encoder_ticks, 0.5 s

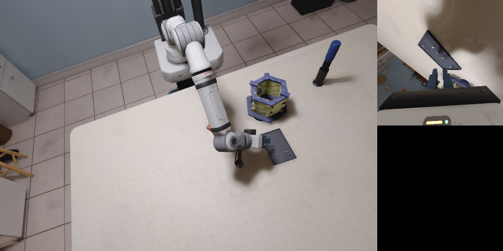R joints -4 56 76 55 68 6, 686 214 64, -12 75 -65, -58 -58 -57, 13. Torso joints 419. Base. Camera 1062 -42 937, -53 -2 -85, 23 96 -17
2002,2680,2910,2674,2820,2112,13,419,0,0,2048

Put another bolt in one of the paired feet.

2017,2692,2986,2830,2769,2475,13,419,0,0,2048
